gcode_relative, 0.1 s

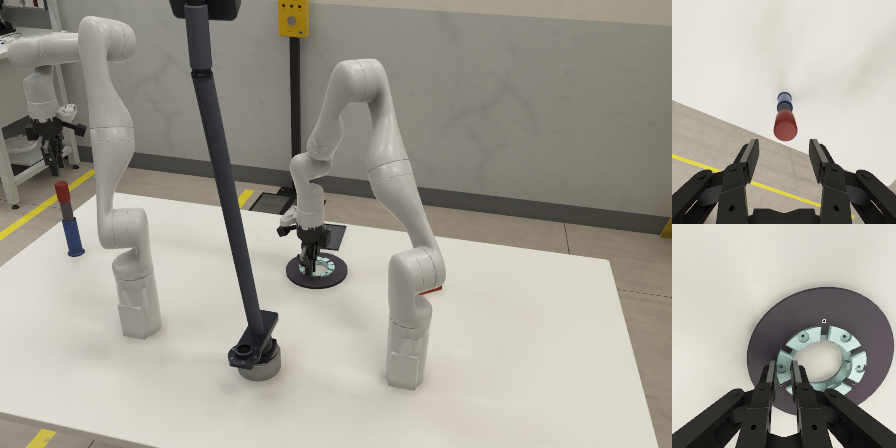R 372 -16 43, 0 0 -100, 99 -12 0, 16. L 321 697 284, 0 0 -100, -91 -42 0, 56. Camera -1001 -411 991, 85 20 -49, 24 -97 2

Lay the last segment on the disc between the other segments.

T1 G91 G1 X0.0 Y0.0 Z0.0 A0.0 B0.0 C0.0 S6.5
